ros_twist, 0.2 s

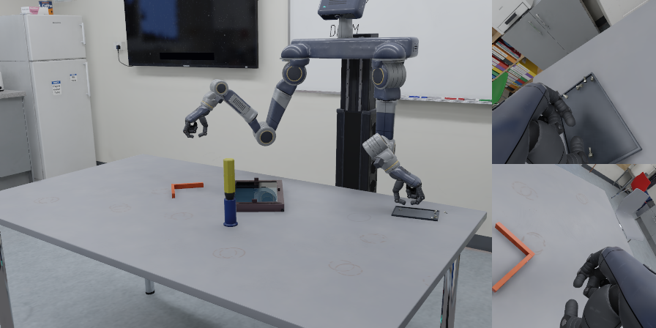R 423 -490 188, 0 0 -100, 82 -57 -1, 8, tips 17 30 107, 18 63 108, 7 43 74, -10 40 66, -21 39 60. L 321 395 23, -1 6 -100, 22 -97 -6, 7, tips 17 -29 108, 18 -59 107, 6 -43 70, -10 -41 62, -22 -40 56. Base. Camera 1988 941 602, -78 -58 -24, -59 80 -2

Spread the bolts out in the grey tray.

right_twist: {linear: {x: 0.000, y: 0.000, z: 0.000}, angular: {x: 0.00, y: 0.00, z: 0.00}}
right_gripper: {position: 0.008}
right_thumb: {thumb_x: 0.000, thumb_y: 0.000, thumb_z: 0.000}
right_index: {index_x: 0.000, index_y: 0.000, index_z: 0.000}
right_middle: {middle_x: 0.000, middle_y: 0.000, middle_z: 0.000}
right_ring: {ring_x: 0.000, ring_y: 0.000, ring_z: 0.000}
right_little: {little_x: 0.000, little_y: 0.000, little_z: 0.000}
left_twist: {linear: {x: -0.042, y: 0.191, z: 0.018}, angular: {x: 0.00, y: 0.00, z: 0.00}}
left_gripper: {position: 0.004}
left_thumb: {thumb_x: 0.000, thumb_y: -0.006, thumb_z: -0.001}
left_index: {index_x: 0.000, index_y: 0.000, index_z: 0.000}
left_middle: {middle_x: 0.000, middle_y: 0.000, middle_z: 0.000}
left_ring: {ring_x: 0.000, ring_y: 0.005, ring_z: 0.003}
left_little: {little_x: 0.002, little_y: 0.003, little_z: 0.007}
cmd_vel: {linear: {x: 0.000, y: 0.000}, angular: {z: 0.00}}
